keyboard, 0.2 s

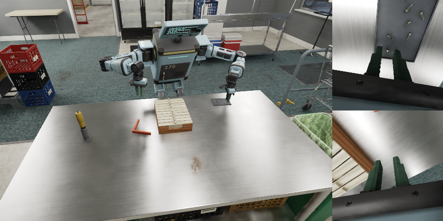R -194 742 1202, -1 100 -1, -97 -1 23, 22. L 510 882 1338, 0 100 0, 0 0 100, 21. Base. Camera 1681, 0 60 80, 100 0 0

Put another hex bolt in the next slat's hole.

L> z3
